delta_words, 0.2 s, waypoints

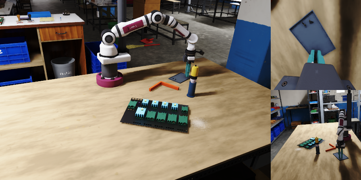R 367 600 1368, 0 100 0, -10 0 100, 10. Camera 621, 1 47 88, 100 -2 0

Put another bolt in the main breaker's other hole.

R down 3 tipaway 0
